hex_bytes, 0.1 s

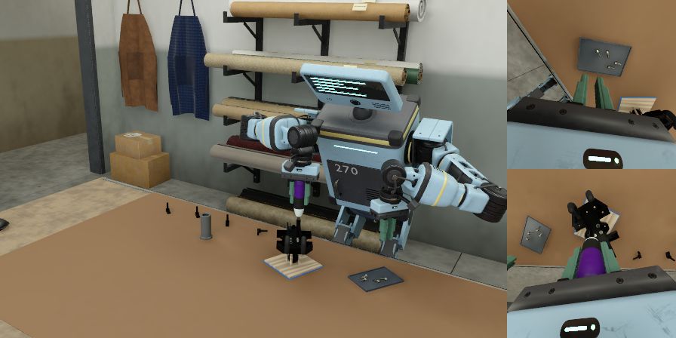R 154 586 1468, 0 100 -2, -95 0 31, 34. L 426 680 1410, 0 100 0, -93 0 -37, 15. Base. Camera 822, 0 31 95, 100 -2 0

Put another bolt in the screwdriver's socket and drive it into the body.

7FD80081E800800800FF6800800800800800800C62800800800
